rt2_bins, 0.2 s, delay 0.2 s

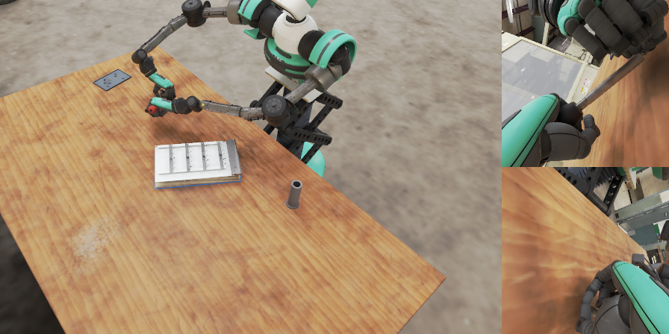R 513 -302 7, 29 29 -91, -71 70 0, 0, tips 17 40 106, 19 52 108, 7 44 68, -10 41 61, -21 40 55. L 636 -232 32, 64 -25 -73, -21 86 -47, 0, tips 35 -63 103, 20 -37 68, 5 -36 69, -9 -32 64, -22 -30 62. Base. Camera 1182 938 1115, -48 -48 -74, -75 66 6

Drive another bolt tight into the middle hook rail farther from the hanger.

0 128 128 128 128 128 128 255 128 128 128 128 128 128 128 128 127 128 128 127 128 128 127 127 127 126 128 128 128 255 128 128 128 128 128 128 128 128 128 128 128 128 128 128 128 128 128 128
